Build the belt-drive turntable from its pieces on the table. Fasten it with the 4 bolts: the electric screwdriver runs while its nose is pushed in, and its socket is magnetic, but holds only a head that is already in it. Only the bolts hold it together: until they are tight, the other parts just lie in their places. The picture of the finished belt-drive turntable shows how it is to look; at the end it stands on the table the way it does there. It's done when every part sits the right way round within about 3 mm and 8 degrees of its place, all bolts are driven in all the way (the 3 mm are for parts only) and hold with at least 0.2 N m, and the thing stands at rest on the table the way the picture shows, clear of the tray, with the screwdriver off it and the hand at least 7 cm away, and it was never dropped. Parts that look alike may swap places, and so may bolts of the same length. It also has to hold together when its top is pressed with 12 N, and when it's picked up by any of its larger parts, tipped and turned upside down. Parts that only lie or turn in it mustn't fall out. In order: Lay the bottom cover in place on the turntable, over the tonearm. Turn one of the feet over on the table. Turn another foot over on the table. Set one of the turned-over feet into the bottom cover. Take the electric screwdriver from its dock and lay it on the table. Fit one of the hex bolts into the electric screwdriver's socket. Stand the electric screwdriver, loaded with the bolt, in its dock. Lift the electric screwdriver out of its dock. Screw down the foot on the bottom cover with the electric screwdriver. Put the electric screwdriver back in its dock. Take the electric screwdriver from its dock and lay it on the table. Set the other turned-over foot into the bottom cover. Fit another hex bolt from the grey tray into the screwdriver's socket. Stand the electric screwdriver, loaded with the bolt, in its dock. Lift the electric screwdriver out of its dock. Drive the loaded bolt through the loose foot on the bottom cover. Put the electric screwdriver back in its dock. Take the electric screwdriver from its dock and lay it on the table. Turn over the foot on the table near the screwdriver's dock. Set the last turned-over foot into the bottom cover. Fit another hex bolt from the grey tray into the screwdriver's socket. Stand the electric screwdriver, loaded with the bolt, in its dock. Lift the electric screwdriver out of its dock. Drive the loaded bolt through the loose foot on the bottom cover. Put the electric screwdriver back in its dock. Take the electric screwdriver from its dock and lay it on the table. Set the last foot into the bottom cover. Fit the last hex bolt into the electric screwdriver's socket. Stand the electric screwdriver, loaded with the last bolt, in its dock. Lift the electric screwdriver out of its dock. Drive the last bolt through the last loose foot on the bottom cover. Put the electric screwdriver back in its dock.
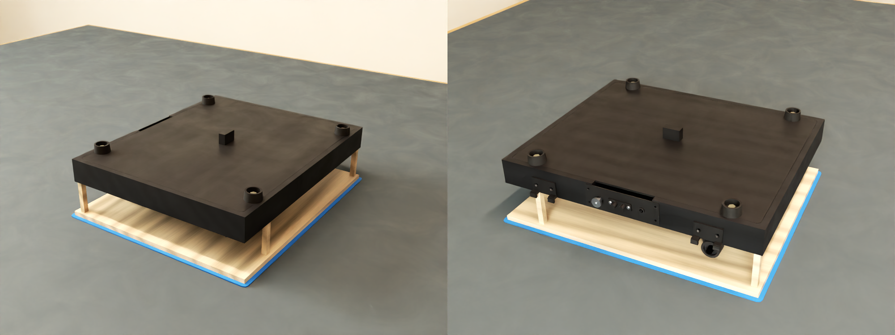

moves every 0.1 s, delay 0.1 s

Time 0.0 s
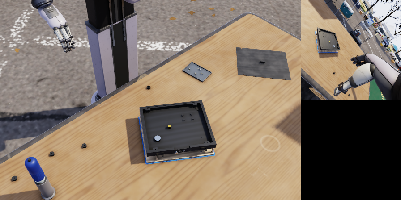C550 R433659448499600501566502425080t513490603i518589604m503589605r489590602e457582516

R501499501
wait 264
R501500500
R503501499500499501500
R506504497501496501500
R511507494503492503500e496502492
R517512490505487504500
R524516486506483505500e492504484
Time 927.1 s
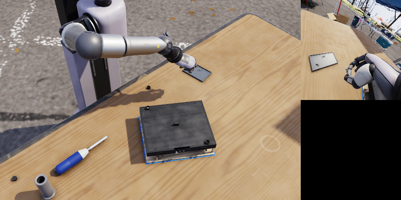C550 R539724481501595531599502490000t515533591i517544592m506537556r492535550e452659436

R464497469501472500500
R464498469501472500500
R464498470501472500500
R464498470501472500500e468538485
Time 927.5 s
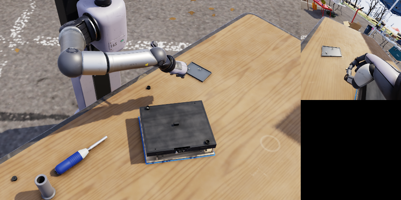C550 R529724471493595531598502518000t515533591i517544592m506537556r492535550e439670428

R464498470501472500500
R464499470501472500500
R464499469501472500500
R464500469501472501500
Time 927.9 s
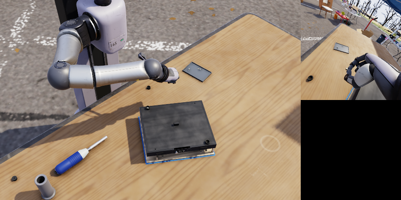C550 R518723461484594529589502545000t515533591i517544592m506537556r492535550e431679425

R462501468501472501500
R461502467501472501500e488513499
R459503466501472501500
R459503466501472501500
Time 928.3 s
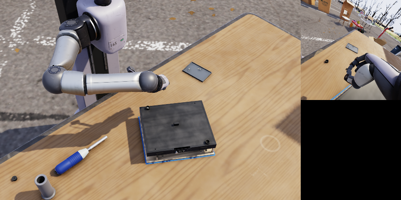C550 R506724451476594524573501569000t515533591i517544592m506537556r492535550e427683425

R459503466500472501500
R459502467500472502500
R459502467500472502500
R461502469500474502500
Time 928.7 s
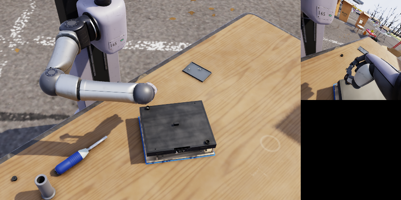C550 R493725440469594517550501587000t515534591i517544592m506537556r492535550e424684425

R464502471500476501500e497504500
R470501476500479501500
R477500482500484501500
R485499488500489501500
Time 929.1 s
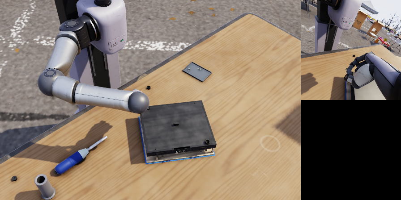C550 R483725432465593510529501596000t515534591i517544592m506537556r492535550e423685425

hold
hold
hold
hold
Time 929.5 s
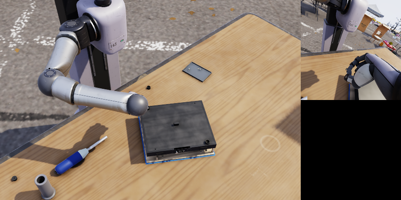C550 R481725430464593508524501597000t515534591i517544592m506537556r492535550e423685425

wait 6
R500500501e500494500
Re501485501
Re502477503
Re504472504
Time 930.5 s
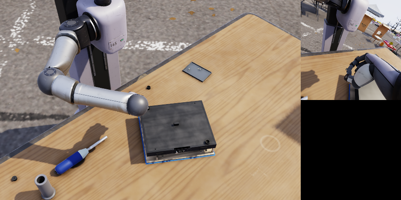C550 R481725430464593508524501597000t515534591i517544592m506537556r492535550e424682425

Re505470505
Re506469506
R500499501499500500500e508469507
Re510468509
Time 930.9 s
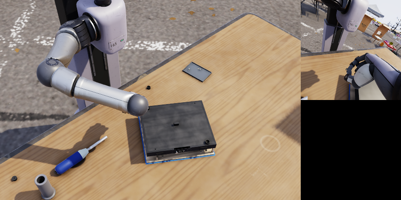C550 R481726430464593508524501597000t515534591i517544592m506537556r492535550e425673427

Re511469510
hold
Re506485505
R500499500
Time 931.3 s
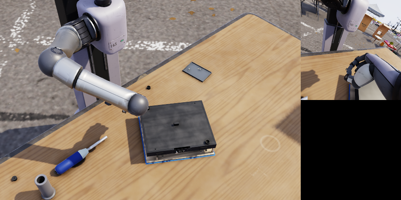C550 R481725430464593507523501597000t515534591i517544592m506537556r492535550e428665429

hold
hold
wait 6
R499500501500499500500
R498502499500496500500
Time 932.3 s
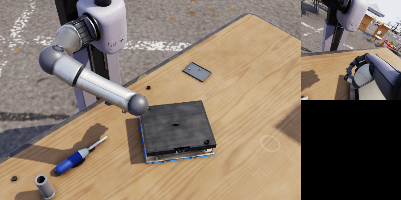C550 R481725430464593507523501597000t515534591i517544592m506537556r492535550e429664429

R495504497500492500500
R493506495500488500500
R490508492500484500500
R487511490500479500500
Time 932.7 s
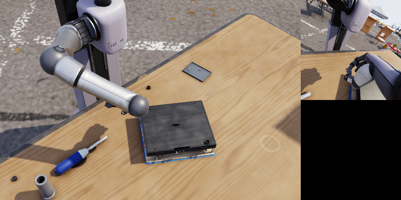C550 R479727428463593504513501599000t515534591i517544592m506537556r492535550e430665429

R484513489500476500500
R483514488500474501500
R483514488500474501500
R484514488500474500500
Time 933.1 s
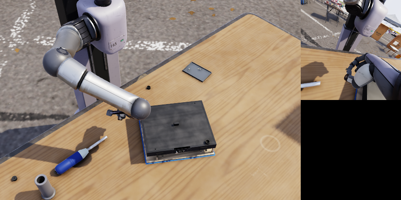C550 R474731424463593495488501599000t515534590i517544592m506537556r492535550e432666429

R484515489500473500500
R484517490500473500500t501503498
R486519491499473500500
R489522493499474500500
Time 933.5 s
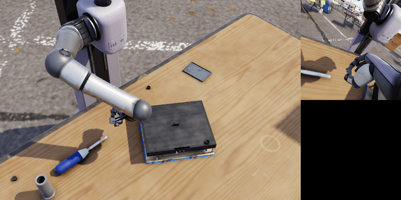C550 R469737420466593485461501592000t515534590i517544592m506537556r492535550e433668428

R493523497499475500500
R496523499500478500500
R498520501500482500500
R499515502500486500500
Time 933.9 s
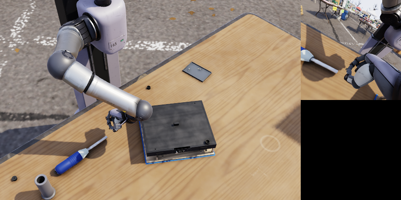C550 R467744419471593477440501580000t515534590i517544592m506537556r492535550e435669428

R500510502500490500500
R500505502
R500502502
hold
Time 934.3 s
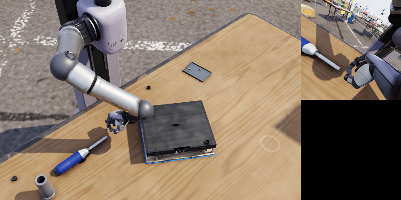C550 R467746419473593475433501574000t515534590i517544592m506537556r492535550e436670428

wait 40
R500502501
R499506500499500500500
R498509499e499507498
R496511499
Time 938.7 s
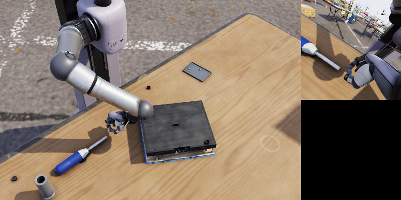C550 R467747419473593475433501574000t515534590i517544592m506537556r492535550e436670428

R496510498
R495508498
R496505498
hold
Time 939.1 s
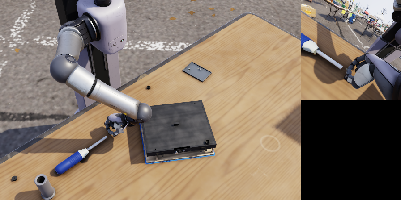C550 R466750418473593474433501574000t515534590i517544592m506537556r492535550e435672427

R499501500
hold
hold
hold
hold
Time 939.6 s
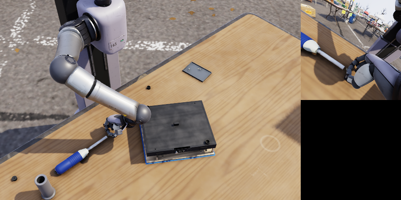C550 R465751418473593474433501574000t515534590i517544592m506537556r492535550e435672427

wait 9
Ri500497498
hold
hold
Ri500497499
hold
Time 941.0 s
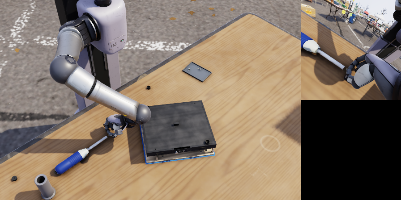C550 R465751418473593474433501574000t516534590i516543592m506537556r492535550e435672427

hold
hold
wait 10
Rt500503498
hold
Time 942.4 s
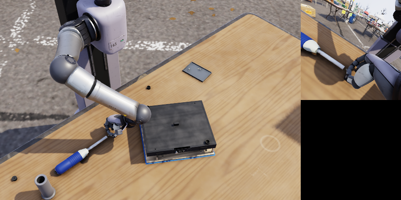C550 R465751418473593474433501574000t515533590i516543592m506537556r492535550e435672427

hold
hold
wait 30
Rt499503498
Ri500497498
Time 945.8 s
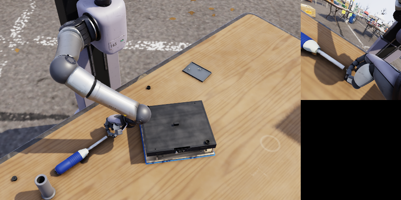C550 R465751418473593474433501574000t515533590i516543592m506537556r492535550e435672427

hold
Ri501497498
hold
Rt501503499
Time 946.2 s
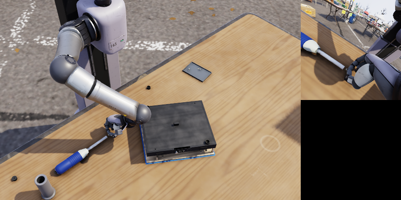C550 R465751418473593474433501574000t514533590i516543592m506537556r492535550e435672427

hold
hold
hold
hold
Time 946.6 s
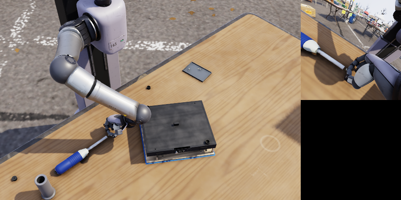C550 R465751418473593474433501574000t515533590i516543592m506537556r492535550e435672427

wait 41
Rt501503499
hold
hold
hold
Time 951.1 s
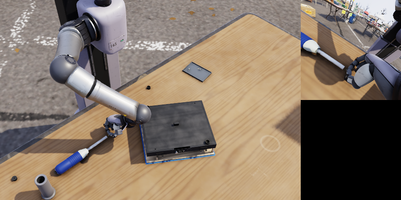C550 R465751418473593474433501574000t515533591i516543592m506537556r492535550e435672427

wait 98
B500498500
B500496500
B500495500
hold
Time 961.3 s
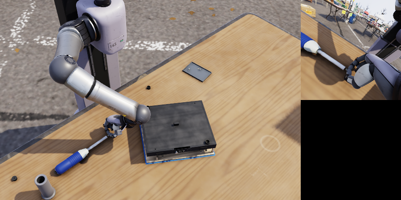C550 R464751417473593474433501574000t515533591i516543592m506537556r492535550e434672426

hold
hold
hold
hold
